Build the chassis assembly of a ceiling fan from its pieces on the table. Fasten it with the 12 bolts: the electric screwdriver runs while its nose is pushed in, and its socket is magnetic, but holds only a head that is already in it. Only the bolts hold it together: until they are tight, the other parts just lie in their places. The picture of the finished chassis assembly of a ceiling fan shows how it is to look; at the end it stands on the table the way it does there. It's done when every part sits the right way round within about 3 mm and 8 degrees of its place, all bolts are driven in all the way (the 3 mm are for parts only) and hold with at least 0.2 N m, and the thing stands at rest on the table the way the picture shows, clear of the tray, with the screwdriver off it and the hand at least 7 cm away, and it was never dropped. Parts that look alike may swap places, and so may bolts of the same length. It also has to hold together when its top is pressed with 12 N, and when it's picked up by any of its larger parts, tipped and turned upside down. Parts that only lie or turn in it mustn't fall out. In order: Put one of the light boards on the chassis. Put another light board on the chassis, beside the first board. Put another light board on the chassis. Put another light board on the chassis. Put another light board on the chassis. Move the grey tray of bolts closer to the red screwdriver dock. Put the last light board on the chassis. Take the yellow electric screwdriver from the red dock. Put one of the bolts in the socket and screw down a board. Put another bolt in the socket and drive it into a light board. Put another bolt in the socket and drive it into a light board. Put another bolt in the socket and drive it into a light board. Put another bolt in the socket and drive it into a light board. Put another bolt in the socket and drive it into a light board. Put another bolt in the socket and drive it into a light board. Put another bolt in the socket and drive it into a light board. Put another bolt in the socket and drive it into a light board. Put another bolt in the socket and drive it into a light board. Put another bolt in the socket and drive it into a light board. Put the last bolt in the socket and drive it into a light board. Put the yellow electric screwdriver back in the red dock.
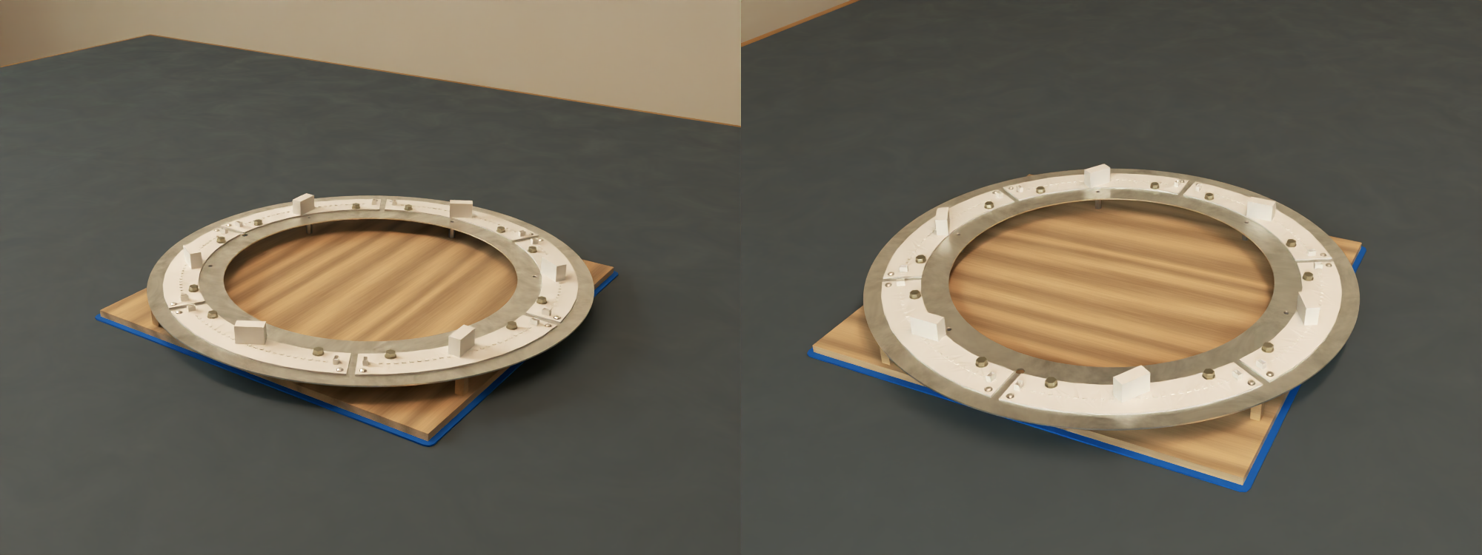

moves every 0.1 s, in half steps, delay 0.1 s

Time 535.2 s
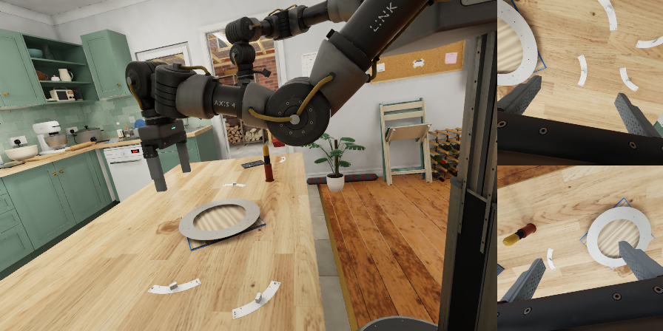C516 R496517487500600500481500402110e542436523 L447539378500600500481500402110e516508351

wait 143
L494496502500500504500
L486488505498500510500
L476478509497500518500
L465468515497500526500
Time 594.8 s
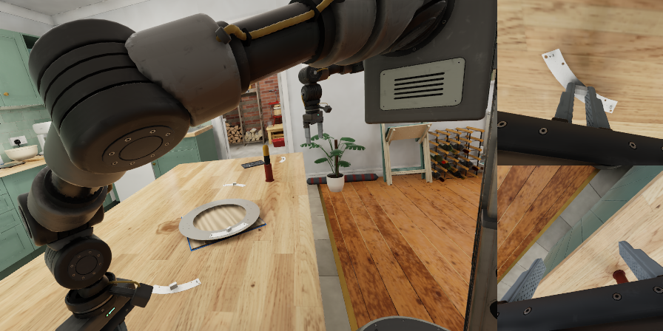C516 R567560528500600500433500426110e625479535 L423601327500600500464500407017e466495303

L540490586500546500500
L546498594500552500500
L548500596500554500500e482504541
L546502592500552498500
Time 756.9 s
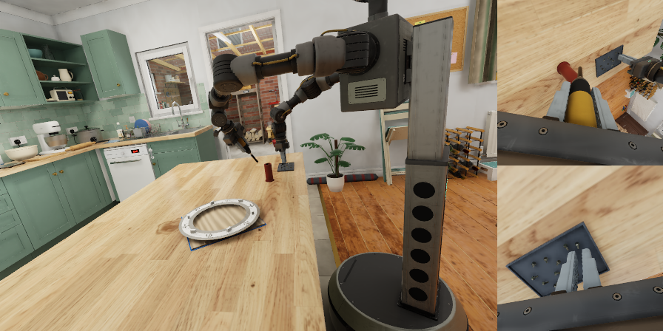C516 R537604604504600498546500589009e586500599 L485561542544582537551444565030e482478462

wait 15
R500500500
R500506500500496500500
R500512498500492500500
R500512498
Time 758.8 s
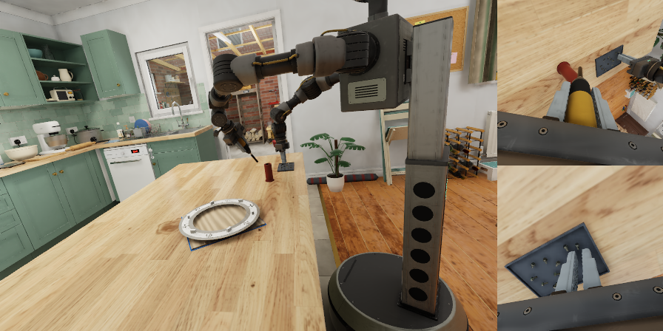C516 R537605604504600498544500590009e586501599 L485561542544582537551444565030e482478462

R502510500
hold
R502502500
hold
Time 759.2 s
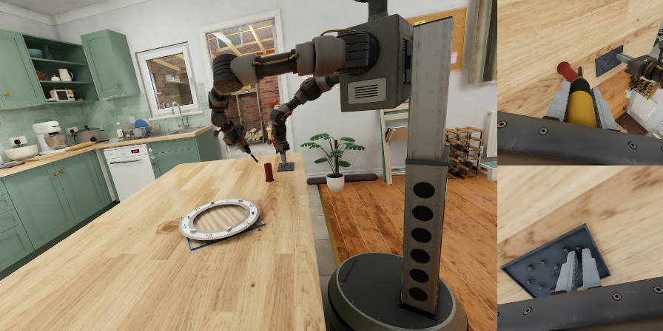C516 R537607604505600498543500590009e585502598 L485561542544582537551444565030e482478462

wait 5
R500500500
R500502500
hold
R500502500
R500502500
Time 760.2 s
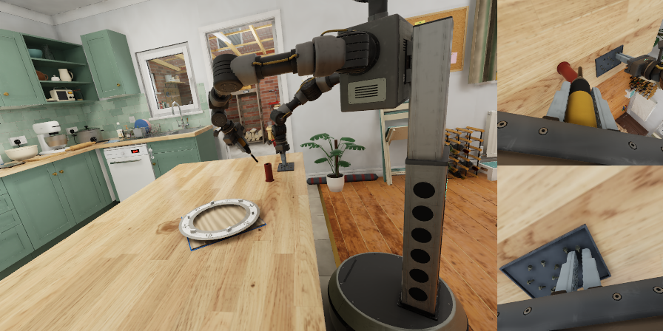C516 R537608604505600498543500590009e585503597 L485561542544582537551444565030e482478462

R500502500
R500502500
R500504500
R500500500
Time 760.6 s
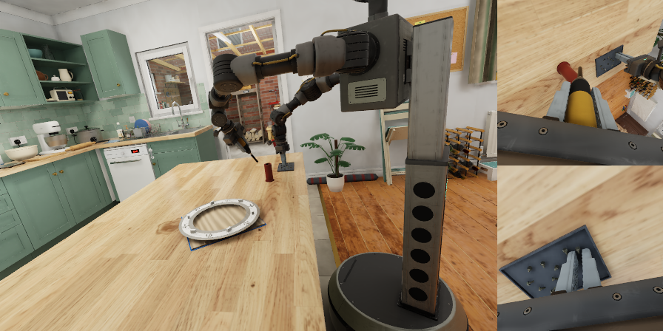C516 R537608604505600498543500590009e585503597 L485561542544582537551444565030e482478462

hold
hold
hold
hold
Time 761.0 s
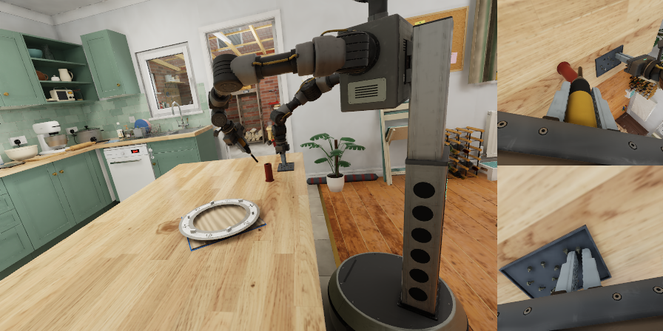C516 R537608604504600498543500590009e585503597 L485561542544582537551444565030e482478462

hold
hold
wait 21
R500500500500500500503
R500500500500500500503
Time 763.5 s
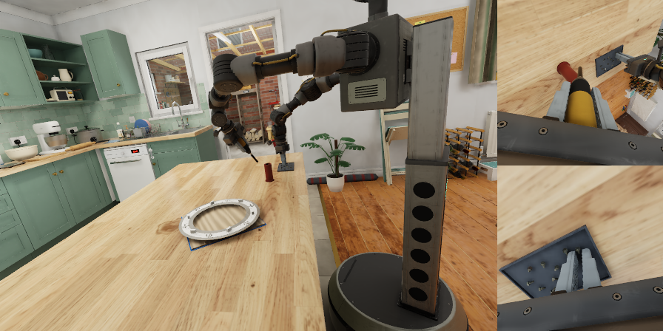C516 R537608604504600498543500590009e585503597 L485561542544582537551444565030e482478462

R500500500500498500503
R502500498500496500496
R500500498500496500500
R500500500500496500500
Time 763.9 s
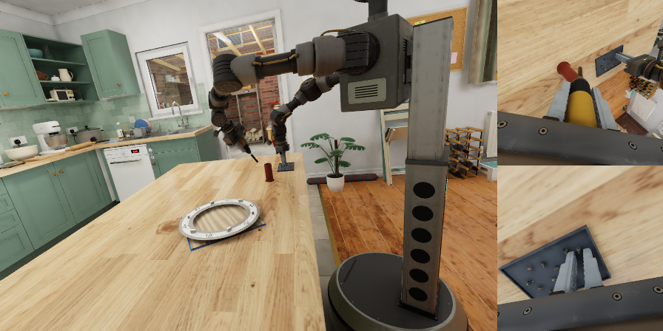C516 R537608604505600498541500591008e585503597 L485561542544582537551444565030e482478462

R500500500502496500500
hold
R500500500
R500500500500500500495
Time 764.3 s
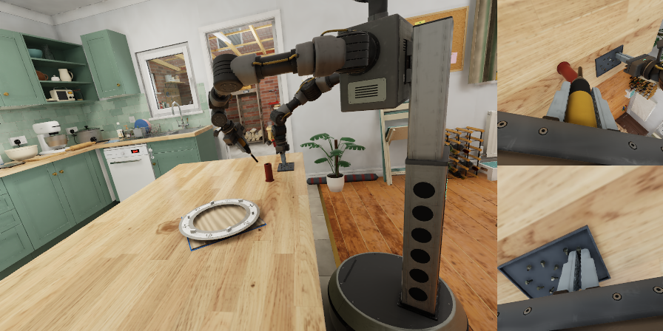C516 R537608604505600499540499592005e585503597 L485561542544582537551444565030e482478462

hold
R500500500
hold
hold
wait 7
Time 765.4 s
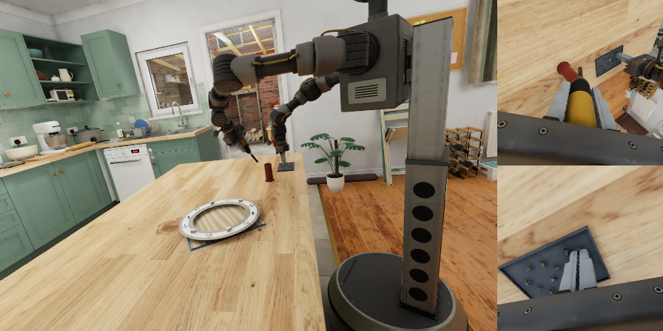C516 R537608604505600499540499592002e585503596 L485561542544582537551444565030e482478462

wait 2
R500496500
R500490498498498500500
R500482494496488506500
R501478486492478512500 L502498500
R499482478485464521500 L512492508
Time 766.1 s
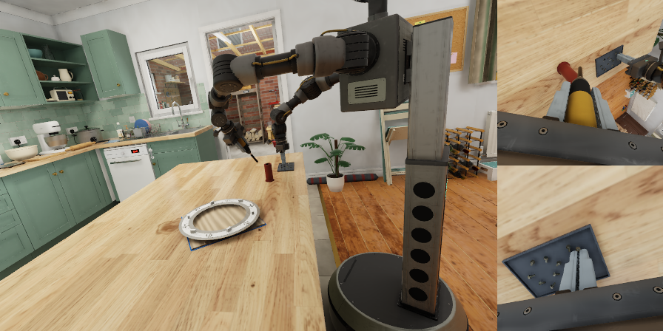C516 R537605603502600497534502594002e586501599 L484561542544582537551444565030e482478462

R497486470483450531500 L525484521
R496488462484442539500 L547472536
R494490458486440543500 L566464549
R494490458488440546500 L574466557
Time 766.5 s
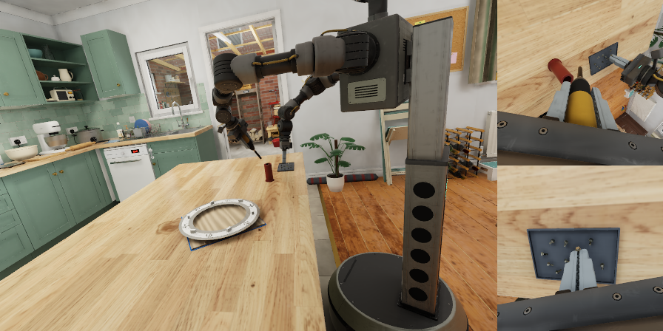C516 R536602596482597484494516599002e596496611 L492557547544582537551444565030e482477464

R496490460492442548500 L574476559
R498490462496446550500 L568502555
R497490464498452548500e553528528 L562530551
R497492472500462538500 L556552548
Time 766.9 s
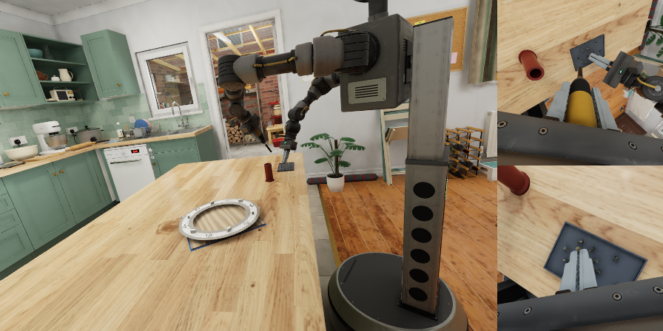C516 R535600587460586468450509586002e608498619 L507555560544582536551444565030e485477473

R495492482501476526500 L550566546
R498496490502488512500 L540562538
L535552529
L521534519
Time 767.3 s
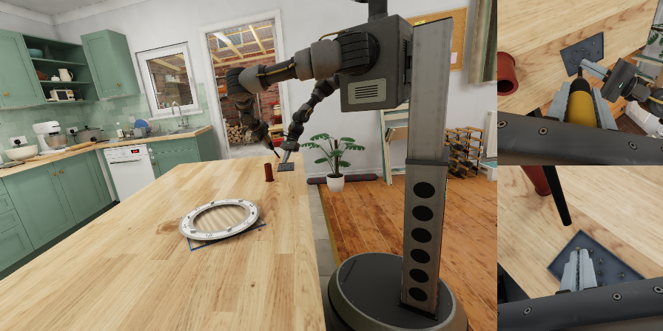C516 R534599584453579461436499577002e613501622 L518570570544582536551444565030e491489485

L512518510
hold
L502500500
hold
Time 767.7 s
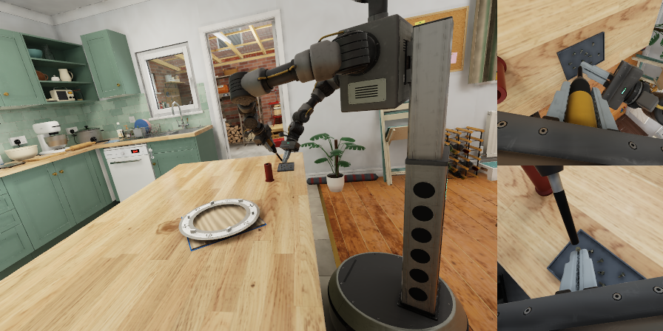C516 R534599584453579461436499577002e613501622 L520572571544582537551444565030e492491487

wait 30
L500500500
L502502502
L504506504
L506508504500500498500
L506508504
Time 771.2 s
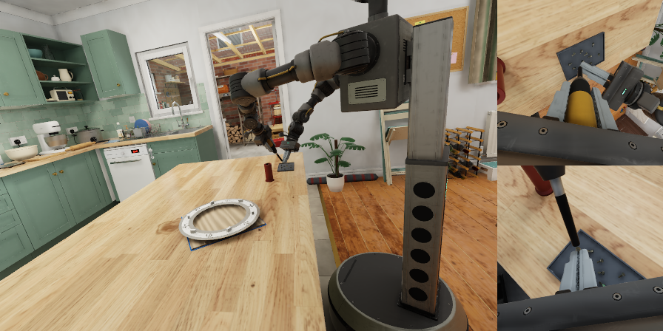C516 R534599584453579461436499577002e613501622 L520573572544582537551444565030e493492488

L504504502
L504502500
R500498500500500502500 L504504500
L504506500
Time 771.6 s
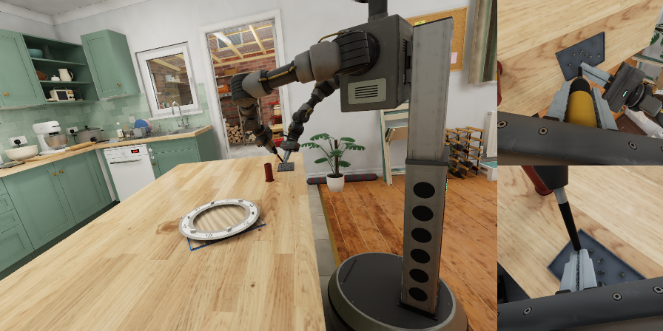C516 R534599584453579462436499577002e613501622 L521574573544582537551443565030e493493488

R498496498 L504508502
L504510502
L504508502
L504506502
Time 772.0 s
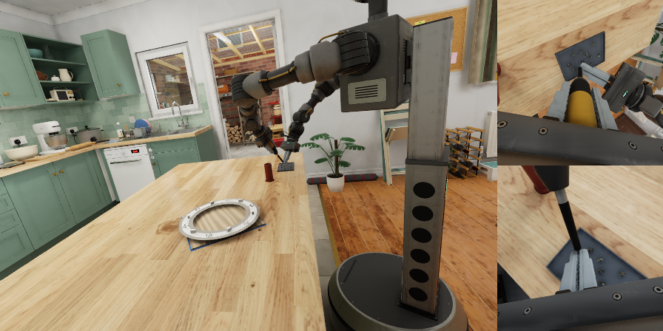C516 R535600584453580462436499577002e613502622 L521576573545581537550443565030e493494489

hold
L502504500
L502504500
hold
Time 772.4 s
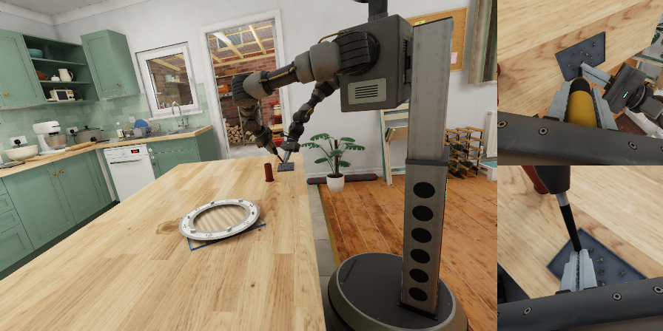C516 R535600584453580462436499577002e613502622 L521576573545582537550443565030e493494489

L500500498
L500498498
hold
hold
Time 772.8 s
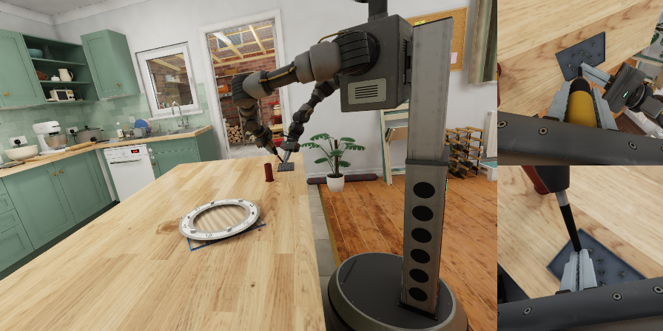C516 R534600584453579462436499577002e613502622 L521575573545581537550443565030e493494489

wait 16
L500500500
R498496498498500502514 L498496500
R498498498498500500511
R500498500500500500500
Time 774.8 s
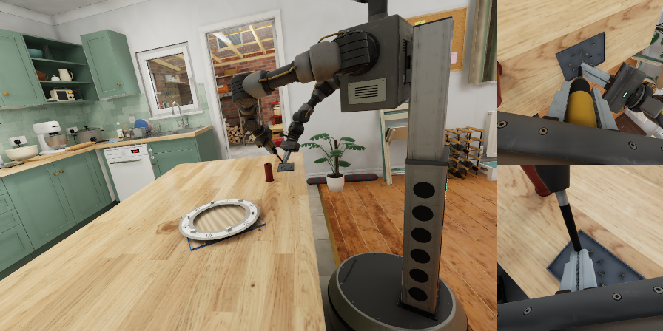C516 R534599584452579461436499577002e613502622 L521575573545582536551443565030e493493489

hold
R502500500 L500498500
hold
R502502500500500498500
R506502506500506492500 L498494496
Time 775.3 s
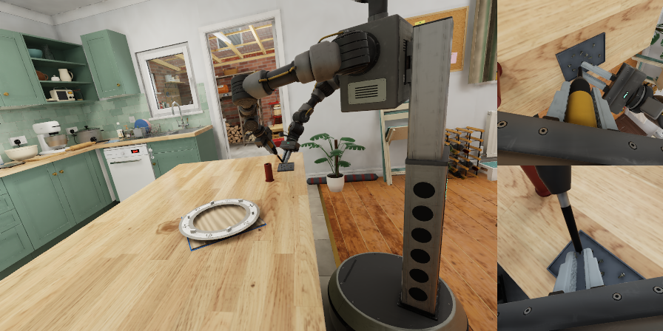C516 R534599584452579461436499577013e613502622 L521575573544582537551443565030e493493489

R509504512501512484500 L492488494
R513508523503522472500 L473484487500500502500e492480490
R519512531506530462500e473484487 L453484480
R522514537510538456500 L431488473496500506500
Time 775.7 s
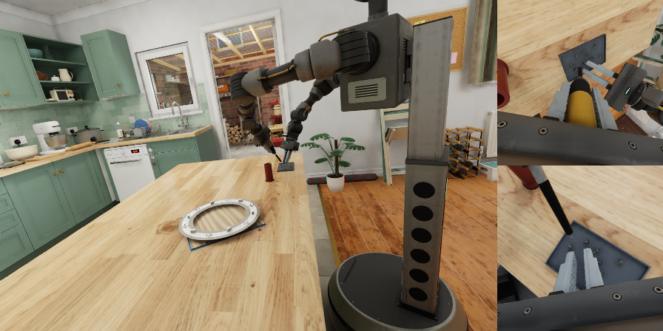C516 R536600588461586468447507584013e611499621 L517573571544582536551444565030e492491488

R526516539512542454500 L417494465492500508500
R524510541514544457500 L412496456492500512500
R526510539516544459500 L418500445489500514500
R524506537520542463500 L427500431487500515500
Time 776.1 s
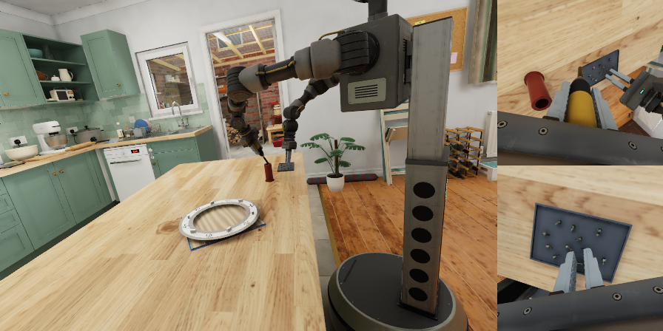C516 R542604597486598486484512598013e600497615 L497572561537588531555453569030e489485483

R523504535521540467500 L433498421487500515500e483464465
R519502527517530475500 L440496413487500513500
R513502519513520483496 L444490414489500514500
R510504510506510490500 L452494410489500514500
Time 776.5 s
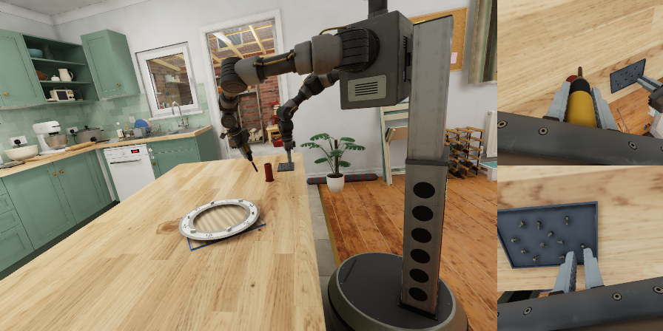C516 R546604603502600498506502600013e593496608 L485572545528593523559464572030e486479477

L454492410489500514500
L460494404488500511500
L464492404490500512500
L466492403490500512500
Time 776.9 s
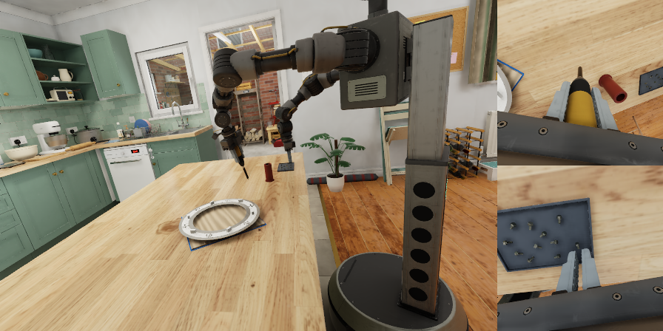C516 R547605604505600500509500600007e592497606 L475571525519597516562476575030e482474464

L466492401490500512500
L466494401487500513500
L470496403487500513500
L474494407487500513500
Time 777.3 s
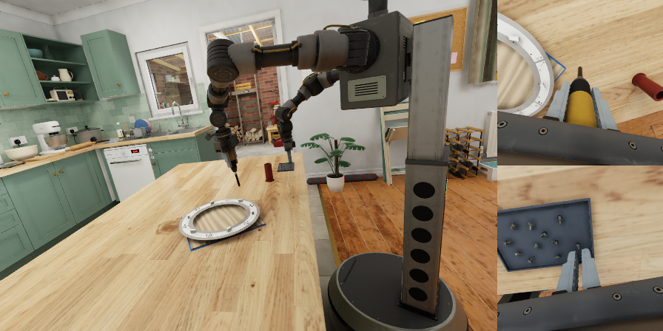C516 R547605604505600500509500600007e592497606 L467570504509599508564488576030e480470450

L476496413490500512500e501504438
L479504433492500510500
L486516455494500506500e501520472
L491516480
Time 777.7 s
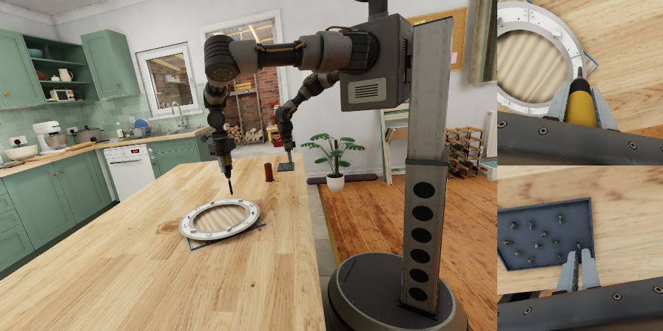C516 R547604603505600500509500600007e592497607 L462570487501600501564499576030e480470437

L498516494
hold
L502502500500500502500
hold
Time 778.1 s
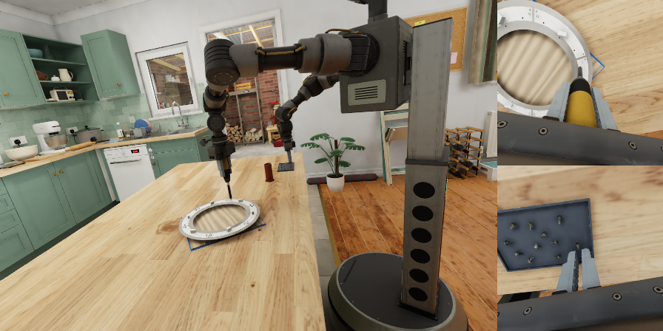C516 R547605604505600500509500600007e592498607 L462573485500600500565500576030e480473436

hold
R500500500
hold
hold
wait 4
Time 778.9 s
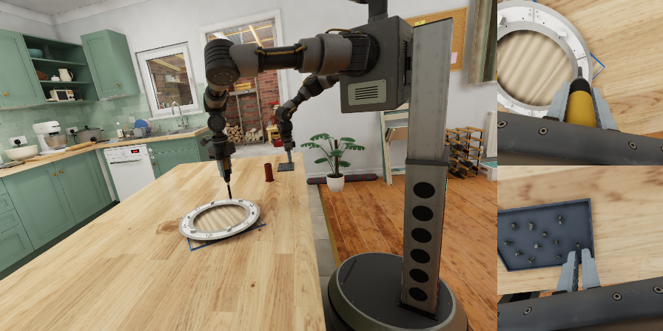C516 R546605604505600500509500600007e592498607 L462574485500600500565500576030e480473436

hold
hold
hold
hold
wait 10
